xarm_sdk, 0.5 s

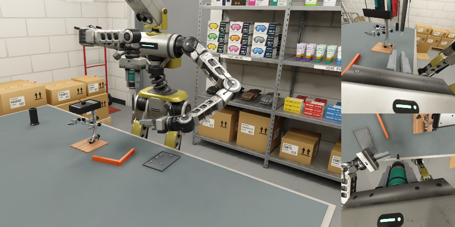R 388 96 289, 1 0 -100, 0 -100 0, 34. L 391 151 126, 7 -99 -13, -99 -5 -15, 10. Base. Camera 1419 835 595, -83 -44 -33, -48 88 2
right.set_servo_cartesian([387.7, 95.9, 288.9, 179.9, -0.5, 0.0])
right.set_gripper_position(263)
left.set_servo_cartesian([391.0, 150.9, 125.6, -131.5, -78.5, -135.0])
left.set_gripper_position(78)
base.move(0.0, 0.0, 0.0)

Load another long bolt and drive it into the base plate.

right.set_servo_cartesian([430.3, 21.0, 331.2, 179.8, -0.5, 0.0])
right.set_gripper_position(0)
left.set_servo_cartesian([432.0, 185.5, 100.8, -138.3, -38.7, -141.4])
left.set_gripper_position(73)
